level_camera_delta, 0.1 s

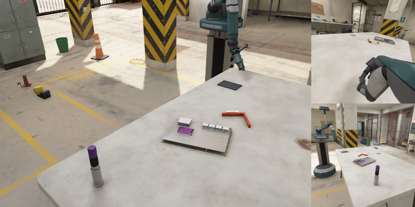R 632 752 1851, 47 85 -22, -43 0 -91, 0, tips 18 39 106, 19 52 108, 7 44 69. Base. Camera 815, -2 48 88, 100 4 0

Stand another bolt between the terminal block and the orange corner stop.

R504500500500500500500t500503498i500498498m500500500 B537500512
